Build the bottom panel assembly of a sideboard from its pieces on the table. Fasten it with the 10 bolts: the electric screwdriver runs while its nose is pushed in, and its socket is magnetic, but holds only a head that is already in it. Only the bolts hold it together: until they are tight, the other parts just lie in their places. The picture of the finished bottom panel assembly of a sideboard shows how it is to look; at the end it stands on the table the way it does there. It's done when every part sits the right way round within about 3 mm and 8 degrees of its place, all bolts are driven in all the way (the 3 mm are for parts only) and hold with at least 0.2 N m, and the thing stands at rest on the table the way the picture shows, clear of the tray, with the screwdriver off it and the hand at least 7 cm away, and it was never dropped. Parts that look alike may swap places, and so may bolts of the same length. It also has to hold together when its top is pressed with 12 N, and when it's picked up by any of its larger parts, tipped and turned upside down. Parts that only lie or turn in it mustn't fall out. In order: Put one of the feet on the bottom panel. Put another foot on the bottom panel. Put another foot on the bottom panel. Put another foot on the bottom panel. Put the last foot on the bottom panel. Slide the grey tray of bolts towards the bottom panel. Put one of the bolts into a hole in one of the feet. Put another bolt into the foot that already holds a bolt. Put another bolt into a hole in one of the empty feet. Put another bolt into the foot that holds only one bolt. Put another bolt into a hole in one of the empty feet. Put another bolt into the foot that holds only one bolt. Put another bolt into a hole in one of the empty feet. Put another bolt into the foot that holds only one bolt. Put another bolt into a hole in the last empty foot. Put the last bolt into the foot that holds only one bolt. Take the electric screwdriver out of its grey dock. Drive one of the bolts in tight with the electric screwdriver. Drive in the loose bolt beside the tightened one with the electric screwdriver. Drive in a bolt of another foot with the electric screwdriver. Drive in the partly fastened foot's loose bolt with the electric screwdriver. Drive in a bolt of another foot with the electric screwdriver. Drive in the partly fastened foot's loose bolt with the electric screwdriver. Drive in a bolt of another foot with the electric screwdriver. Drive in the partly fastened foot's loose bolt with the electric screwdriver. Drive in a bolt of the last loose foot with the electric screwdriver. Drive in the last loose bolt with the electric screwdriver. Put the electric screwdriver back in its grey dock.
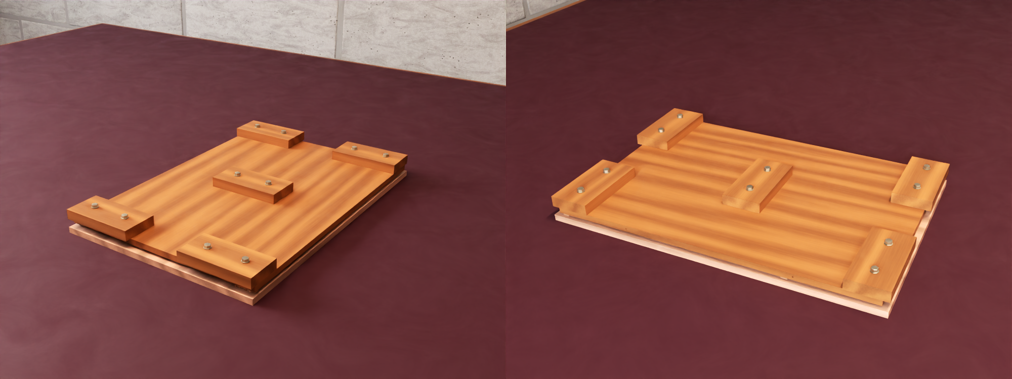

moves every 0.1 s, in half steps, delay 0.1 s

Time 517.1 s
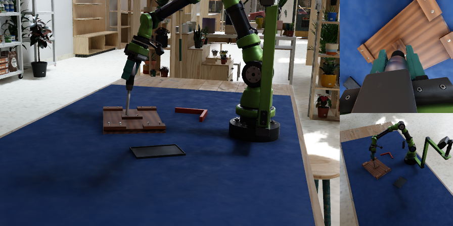C514 R463573673464592484529528592037e545488648

R512514531470500507500
R512514531471500508500
R508504521479500505500
R504490509
R503478498503500498500
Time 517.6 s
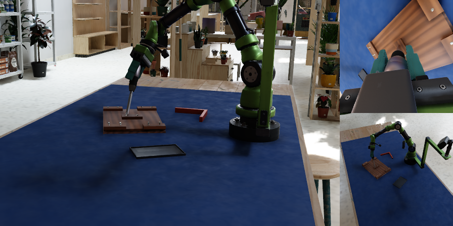C514 R465574679459584465527548584037e544492658

R501474492508500497500
R505476479515500494500
R508476467526502491500
R507478458532502490500
R507482458533502488500
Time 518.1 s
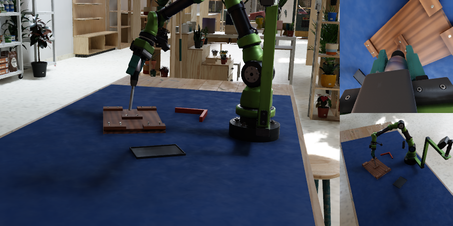C514 R467568672464592482530529591037e549486646

R508488460532502487500
R509494461532502487500
R507498468525502490500
R504498478517502493500
R502500489509502496500
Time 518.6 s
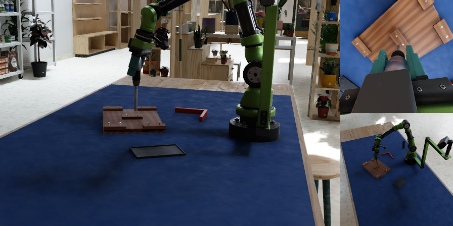C514 R469567663473596508533501594037e553483636

hold
hold
R500498500
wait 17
R501502504
R502506513
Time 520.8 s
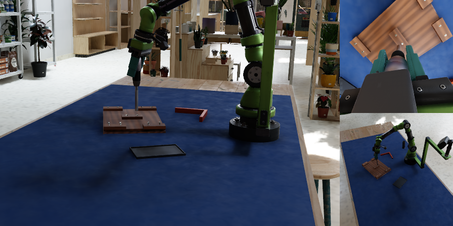C514 R469567663474596509534500594037e553483636

R503510518
R502510513
R502510506
R501510502
R500508500
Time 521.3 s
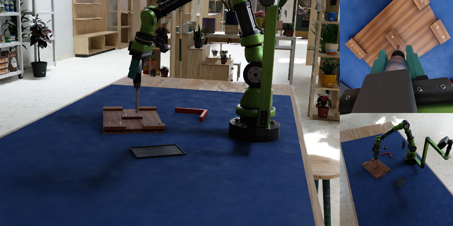C514 R469570666474596509534500594037e551483637

R500506500
R500506500
R500506500
R500506500
R500510500
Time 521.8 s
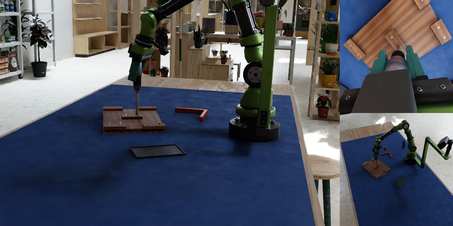C514 R469572666474596509534500594037e551484637

R500514500501500502500
R500514500
R500512500
hold
hold
